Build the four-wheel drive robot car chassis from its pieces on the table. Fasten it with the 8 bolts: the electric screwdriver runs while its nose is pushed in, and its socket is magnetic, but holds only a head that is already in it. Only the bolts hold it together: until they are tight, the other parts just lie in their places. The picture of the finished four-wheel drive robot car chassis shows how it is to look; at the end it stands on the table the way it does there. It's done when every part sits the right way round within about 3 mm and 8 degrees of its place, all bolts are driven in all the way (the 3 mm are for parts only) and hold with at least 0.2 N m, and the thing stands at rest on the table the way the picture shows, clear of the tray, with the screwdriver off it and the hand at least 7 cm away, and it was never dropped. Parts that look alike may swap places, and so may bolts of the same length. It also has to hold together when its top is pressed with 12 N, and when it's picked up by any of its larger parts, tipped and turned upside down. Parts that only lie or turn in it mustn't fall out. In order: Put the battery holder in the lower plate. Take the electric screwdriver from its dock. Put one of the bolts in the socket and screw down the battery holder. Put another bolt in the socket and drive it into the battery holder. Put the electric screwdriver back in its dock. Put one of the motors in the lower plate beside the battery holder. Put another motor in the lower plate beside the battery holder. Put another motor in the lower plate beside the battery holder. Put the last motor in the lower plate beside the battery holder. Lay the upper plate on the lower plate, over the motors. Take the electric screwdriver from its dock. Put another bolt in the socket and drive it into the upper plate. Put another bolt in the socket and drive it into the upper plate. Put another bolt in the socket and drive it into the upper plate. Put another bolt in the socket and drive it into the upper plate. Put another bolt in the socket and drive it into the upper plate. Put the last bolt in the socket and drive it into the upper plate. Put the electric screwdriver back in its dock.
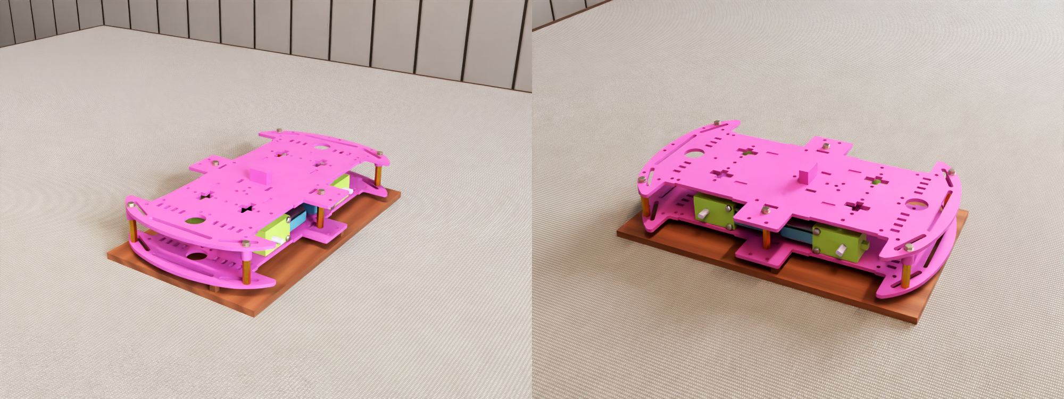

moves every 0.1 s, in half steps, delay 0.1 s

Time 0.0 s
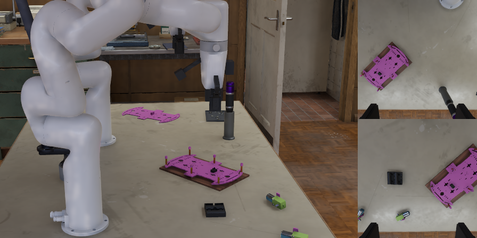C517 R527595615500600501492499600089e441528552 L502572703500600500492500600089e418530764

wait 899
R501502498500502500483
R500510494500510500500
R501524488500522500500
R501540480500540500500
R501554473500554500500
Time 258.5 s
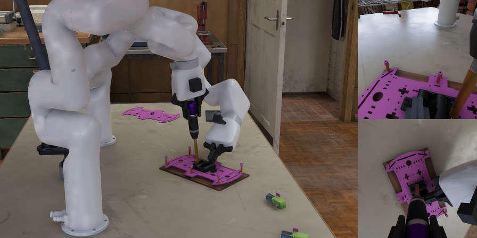C517 R513615660511599512587485546032e443525573 L530654661460545420411500545000e477553710

R499504498
R499502498
R497502497
hold
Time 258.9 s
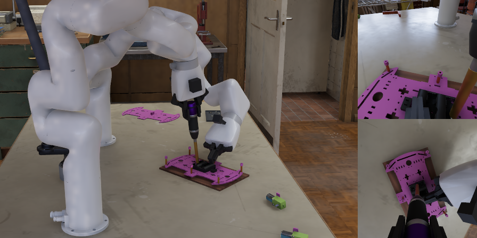C517 R513615659511599512587484546032e443525572 L530654661460545420411500545000e477553710

R498502499
hold
R502500501
hold
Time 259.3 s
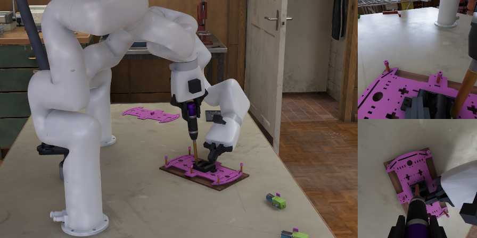C517 R513616659511599512587485546032e443525573 L530654661460545420411500545000e477553710

hold
hold
hold
hold
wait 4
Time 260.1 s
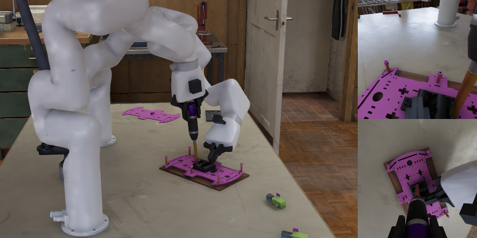C517 R513616659511599512587485546032e443525573 L530654661460545420411500545000e477553710

hold
hold
hold
hold
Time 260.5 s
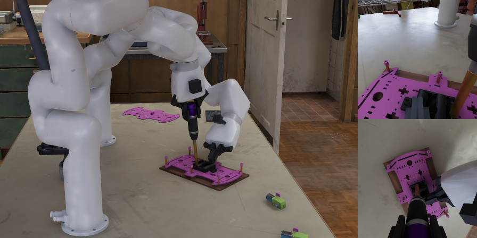C517 R513616659511599512587485546032e443525573 L530654661460545420411500545000e477553710

R500498500
hold
hold
hold
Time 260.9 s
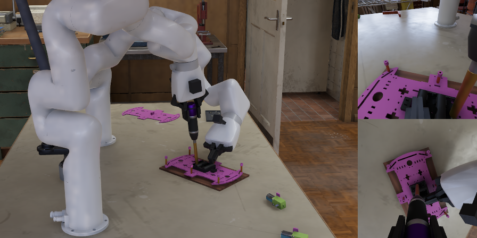C517 R513616659511599512587485546032e443525573 L530654661460545420411500545000e477553710

hold
hold
hold
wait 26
R501498502498500501500
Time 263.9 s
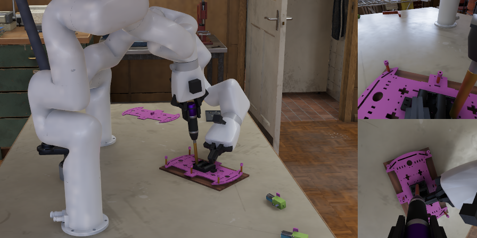C517 R513616659511599512587485546032e443525573 L530654661460545420411500545000e477553710

R504498507495500505500
R509498513490500506500
R512498516490498508500
R514498516489498510500
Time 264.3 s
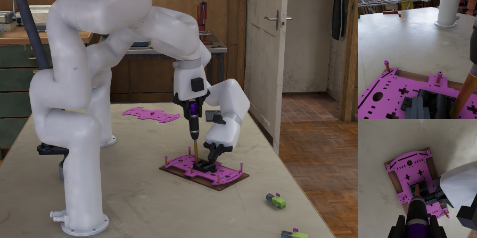C517 R515616662507600506587491548032e446526579 L530654661460545420411500545000e477553710

R515498514489500510500
R511498513490500506500
R508498510493500504500
R505498505
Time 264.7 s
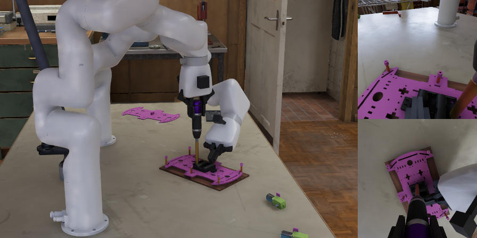C517 R517616665501600500588499548032e450527586 L530654661460545420411500545000e477553710

hold
R500498500
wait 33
R498502499
R498508499
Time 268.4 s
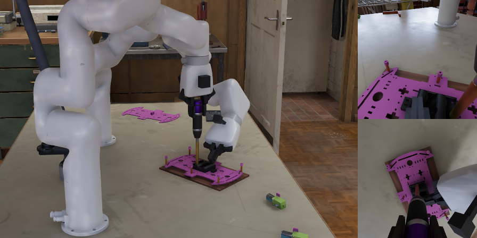C517 R518616665501600500588499548032e450527587 L530654661460545420411500545000e477553710

R497510497
R497512495
R495514495
R495514495
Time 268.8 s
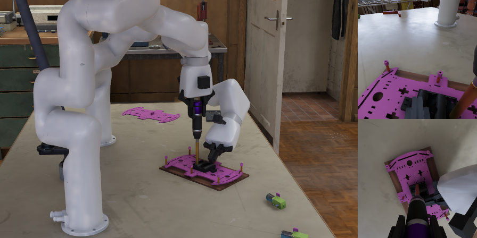C517 R517616665502600500588498548032e450527586 L530654661460545420411500545000e477553710

hold
R495514495497500503500
hold
R495516495
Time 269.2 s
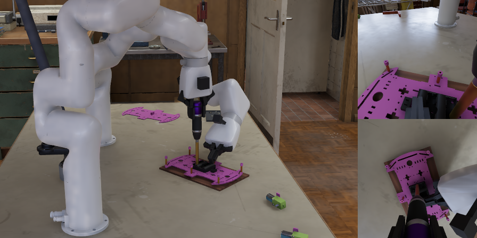C517 R517617665502600501588498548032e450527586 L530654661460545420411500545000e477553710

R495516495
R497516495
hold
R495516495
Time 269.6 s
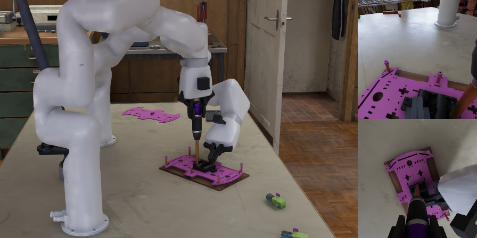C517 R517617665502600501588498548032e450527586 L530654661460545420411500545000e477553710

R495518495
hold
hold
hold
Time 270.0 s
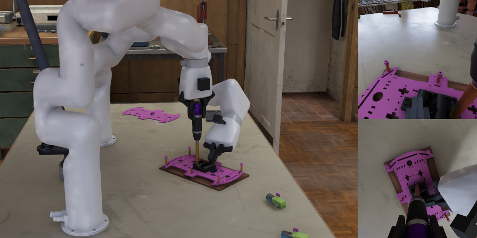C517 R517617665502600501588498548032e450527586 L530654661460545420411500545000e477553710

R495516495
R495518495
hold
hold
